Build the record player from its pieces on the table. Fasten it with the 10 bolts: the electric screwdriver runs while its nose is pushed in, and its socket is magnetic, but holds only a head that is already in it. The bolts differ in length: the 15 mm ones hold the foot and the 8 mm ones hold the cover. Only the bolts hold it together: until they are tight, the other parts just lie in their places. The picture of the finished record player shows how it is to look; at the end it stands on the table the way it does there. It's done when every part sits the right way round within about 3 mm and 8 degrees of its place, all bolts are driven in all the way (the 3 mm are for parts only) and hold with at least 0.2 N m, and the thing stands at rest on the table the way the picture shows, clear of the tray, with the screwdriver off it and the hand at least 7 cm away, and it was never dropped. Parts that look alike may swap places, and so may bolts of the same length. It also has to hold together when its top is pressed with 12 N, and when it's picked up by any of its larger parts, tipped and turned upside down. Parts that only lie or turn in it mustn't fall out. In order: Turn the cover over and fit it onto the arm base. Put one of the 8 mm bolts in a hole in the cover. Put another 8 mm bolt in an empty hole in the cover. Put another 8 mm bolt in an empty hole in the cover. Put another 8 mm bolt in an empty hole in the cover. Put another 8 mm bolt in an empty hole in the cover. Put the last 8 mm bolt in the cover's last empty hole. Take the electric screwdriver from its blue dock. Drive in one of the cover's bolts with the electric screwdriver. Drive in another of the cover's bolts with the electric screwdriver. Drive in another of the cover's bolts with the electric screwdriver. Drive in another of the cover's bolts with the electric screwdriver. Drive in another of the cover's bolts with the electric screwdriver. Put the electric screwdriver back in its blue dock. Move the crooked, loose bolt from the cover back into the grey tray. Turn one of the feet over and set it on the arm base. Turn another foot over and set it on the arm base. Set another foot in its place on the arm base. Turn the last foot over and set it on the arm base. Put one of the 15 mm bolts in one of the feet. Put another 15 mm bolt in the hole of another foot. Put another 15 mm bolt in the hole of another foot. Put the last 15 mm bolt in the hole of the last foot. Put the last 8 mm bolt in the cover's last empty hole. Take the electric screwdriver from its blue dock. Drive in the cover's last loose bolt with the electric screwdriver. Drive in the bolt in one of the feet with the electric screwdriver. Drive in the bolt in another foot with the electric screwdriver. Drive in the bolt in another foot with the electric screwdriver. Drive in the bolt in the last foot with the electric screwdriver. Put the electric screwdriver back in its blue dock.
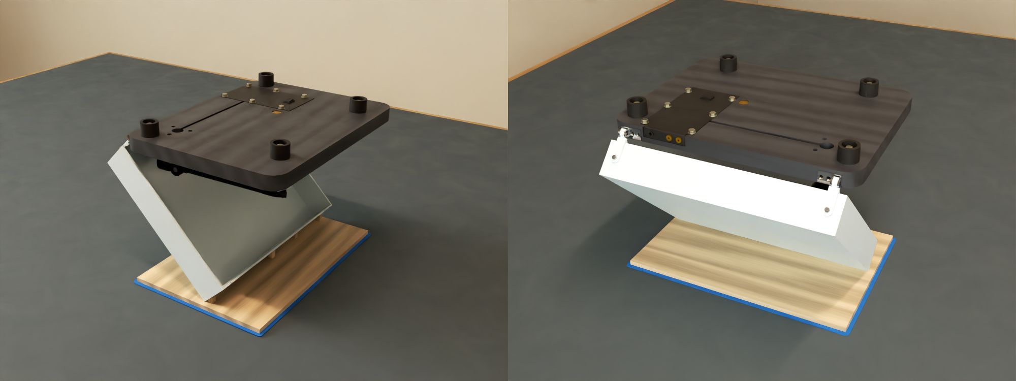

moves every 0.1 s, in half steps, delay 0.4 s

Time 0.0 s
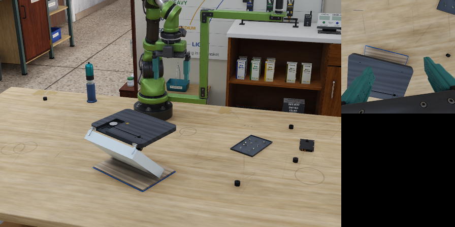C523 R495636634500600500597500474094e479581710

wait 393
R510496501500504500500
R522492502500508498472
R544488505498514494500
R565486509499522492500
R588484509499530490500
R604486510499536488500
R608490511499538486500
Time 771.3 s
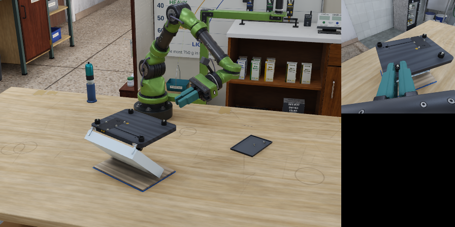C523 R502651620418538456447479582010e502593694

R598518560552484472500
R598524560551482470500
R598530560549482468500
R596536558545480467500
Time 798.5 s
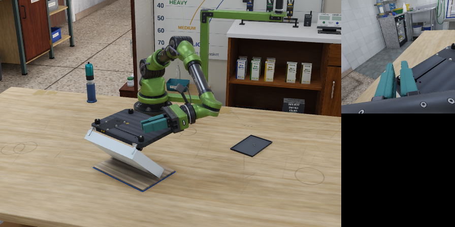C523 R472657583406516468468500595014e504617669

hold
hold
hold
hold
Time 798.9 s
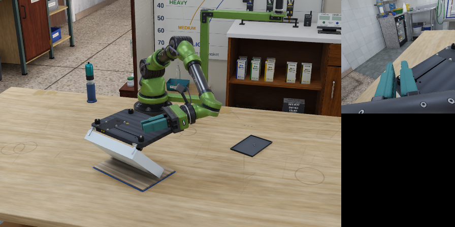C523 R472657583406516469468500595014e504617669

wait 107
R504494502498500498500
R509486507494502494496
R525480516489504485500
R540476527482506474500
R557476541475510464500e494460528
R570478550469514455500
R580486557468518451500
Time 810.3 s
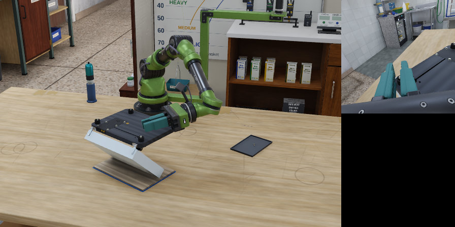C523 R473656583407517469469502595014e504616669

R585494561468522449500
R589500563470526449500
R593504562472528450500
R595510562474532452500
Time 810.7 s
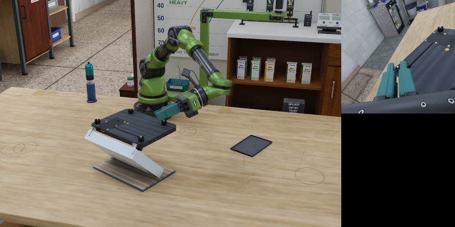C523 R485651591411535470479526594010e503608675

R595514562476536452500
R596520560478538452500
R594526560480538452500
R592532559484540455500
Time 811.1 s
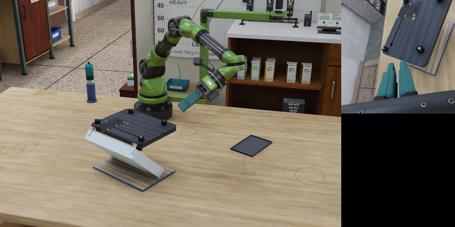C523 R504650605424560474510550586010e504602682

R591534561487544457500
R592540559489544457500e496498500
R594546558491544459500
R590554557495544461500
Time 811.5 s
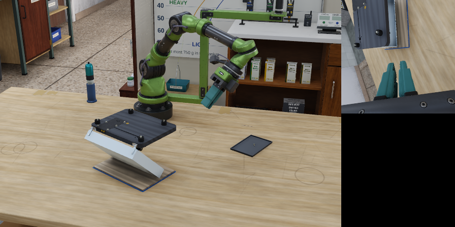C523 R525655618443580480550553568010e505599686

R586560555497544462500
R578564550501544464500
R573572544503540468500
R563582537502534474500
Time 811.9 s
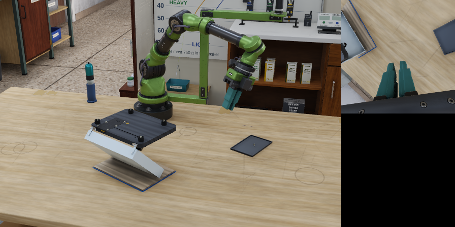C523 R545663631465593488583536542010e505599686

R552590532504528478500
R538590525503520484500
R525582516501512490500
R513564509500506494500
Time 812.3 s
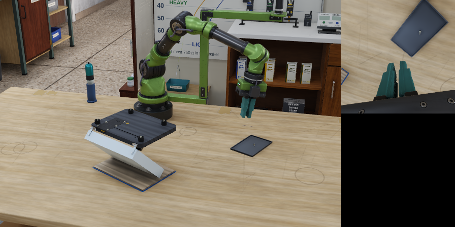C523 R563677642487599495598513513010e506601685

R506544502
R502524500
hold
R500502500
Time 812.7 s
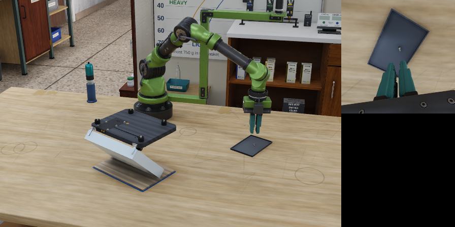C523 R572696648498600498600502497010e510606681

hold
hold
hold
hold
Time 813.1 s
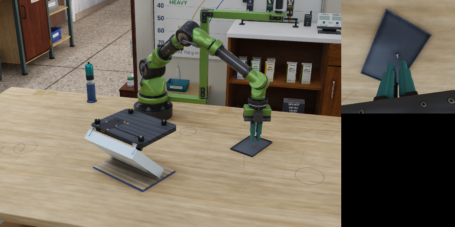C523 R572702649500600498600500496010e511608680

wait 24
R500500502
R501506508
R501512516
R502522526500498500500e500502498
R502526530
R500528524500498500500
R501522516
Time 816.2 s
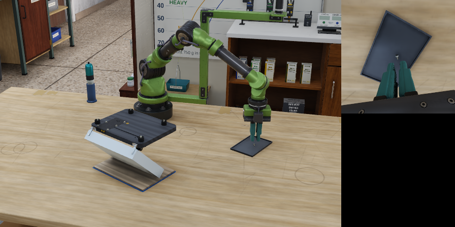C523 R573703650500600498600500496010e511608680

R500514506
R500508502
R500504500
R500502500
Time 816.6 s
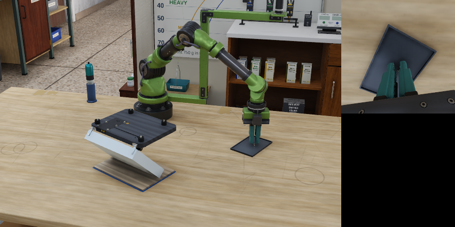C523 R573708655500600498600500498010e512609680

hold
hold
hold
R500500500500500500490
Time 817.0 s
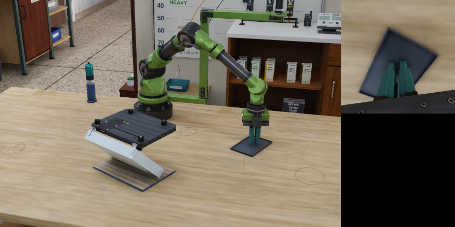C523 R573710656500600498600500498010e512609680

hold
hold
hold
hold
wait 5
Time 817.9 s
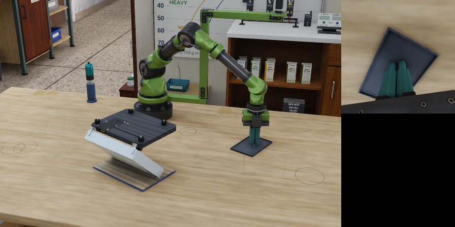C523 R573710656500600498600500498006e512609680

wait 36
R500498500
R500490500
R498480498
R494458498500502500500
R488436497498504498500
R482416495496510496500
R475406492495516492500
R463406489493524489500
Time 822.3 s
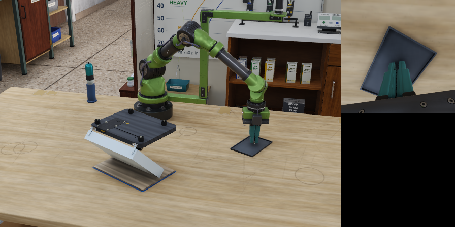C523 R573707655500600498600500498006e512608680

R453414486493530485500
R439422483491536481500
R427430480492542479500
R419436480492544475500
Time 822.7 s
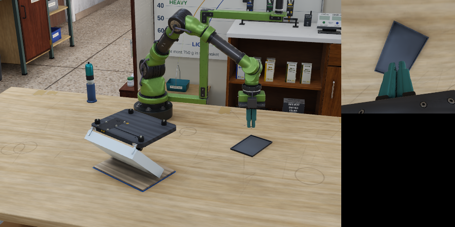C523 R568688654505600494599495488006e504598687

R412444477492544473500
R408454475494546471500
R404462474496546470500
R402466474497544468500
